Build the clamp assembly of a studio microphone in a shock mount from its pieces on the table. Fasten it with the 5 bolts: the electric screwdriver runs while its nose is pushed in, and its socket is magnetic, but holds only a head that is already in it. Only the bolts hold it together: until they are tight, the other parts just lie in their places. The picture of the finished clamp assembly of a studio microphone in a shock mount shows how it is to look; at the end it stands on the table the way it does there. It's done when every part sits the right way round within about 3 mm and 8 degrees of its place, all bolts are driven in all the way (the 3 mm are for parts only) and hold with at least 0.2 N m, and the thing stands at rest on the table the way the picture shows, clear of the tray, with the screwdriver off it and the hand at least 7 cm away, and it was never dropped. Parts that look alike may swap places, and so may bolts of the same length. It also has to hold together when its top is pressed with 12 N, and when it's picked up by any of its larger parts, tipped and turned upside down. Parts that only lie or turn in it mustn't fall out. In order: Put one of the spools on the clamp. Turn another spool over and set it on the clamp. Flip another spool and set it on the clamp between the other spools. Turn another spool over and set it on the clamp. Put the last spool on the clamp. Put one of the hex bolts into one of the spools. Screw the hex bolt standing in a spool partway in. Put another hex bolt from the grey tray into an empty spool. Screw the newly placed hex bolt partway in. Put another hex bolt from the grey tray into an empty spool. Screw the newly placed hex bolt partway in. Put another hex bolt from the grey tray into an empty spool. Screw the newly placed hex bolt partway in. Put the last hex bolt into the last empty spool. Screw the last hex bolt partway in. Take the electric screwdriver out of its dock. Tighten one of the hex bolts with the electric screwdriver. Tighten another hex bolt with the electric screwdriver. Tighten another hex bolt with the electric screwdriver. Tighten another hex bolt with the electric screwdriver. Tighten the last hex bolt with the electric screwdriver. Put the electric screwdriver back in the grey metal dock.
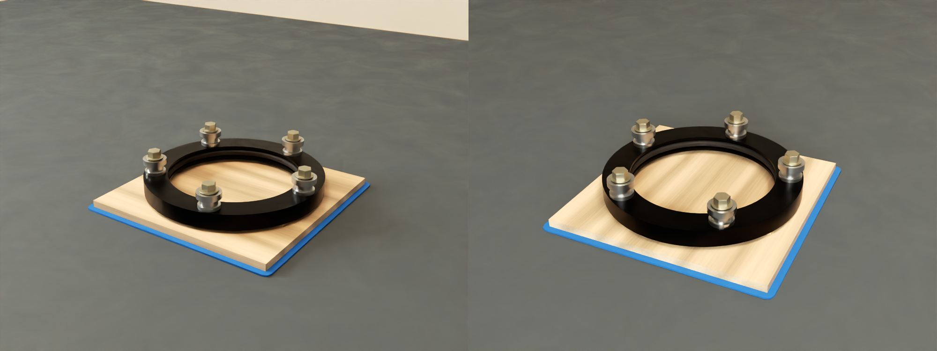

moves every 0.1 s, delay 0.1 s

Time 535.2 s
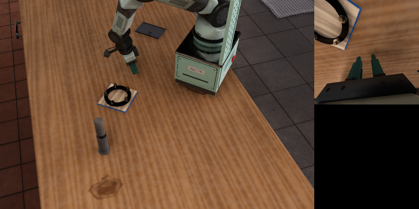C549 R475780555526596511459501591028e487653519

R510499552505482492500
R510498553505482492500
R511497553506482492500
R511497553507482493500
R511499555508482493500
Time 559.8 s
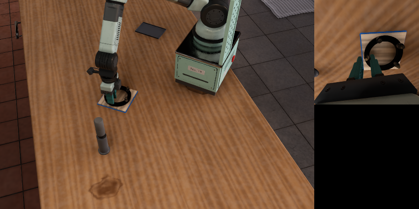C549 R450786504500600500506500600024e472668555

R500500500500452500500
R501500500500452500500e497511513
R500501500500453500500
R500500500500456500500
R500500500500461500500
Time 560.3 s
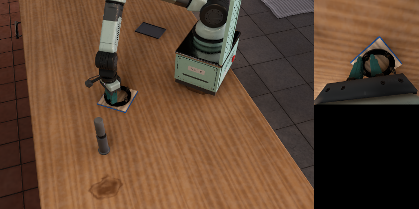C549 R450786504500600500429500571024e471673561

R500499500500473500500
R500500501500488500500
hold
hold
R500500500500500500500
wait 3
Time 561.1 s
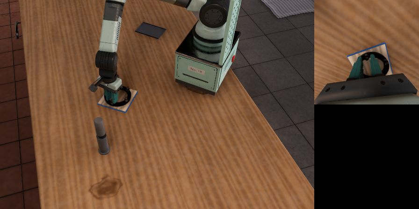C549 R450786504500600500414500551024e470674562

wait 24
R500500499500500499500
R499500499501500497500
R498500499502500496496
hold
R500500500500500499496
hold
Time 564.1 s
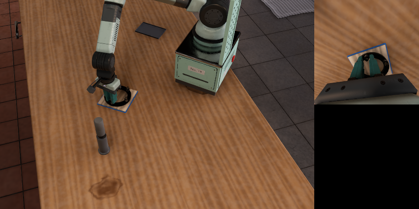C549 R449786504504600502414503551016e470676562

R500500500500500500496
hold
R500500500500500500497
hold
R500500500500500500497
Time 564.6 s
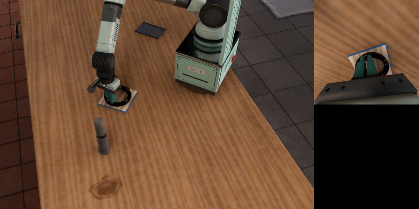C549 R449786504504600502414503551009e470676562

hold
hold
hold
R500500500500500501500
R501500501499500503500
R501500501498500504500
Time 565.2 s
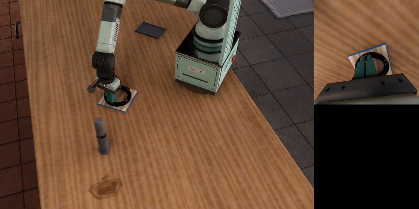C549 R449786504503600502414502551007e470675562

hold
R500500500500500501500
hold
hold
Re504483482
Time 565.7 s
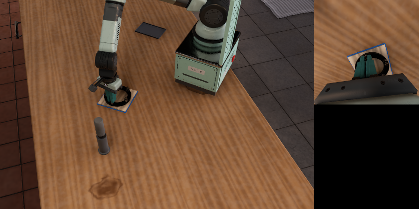C549 R450786504500600500414500551007e470674562

hold
hold
hold
R500501500
R500502500
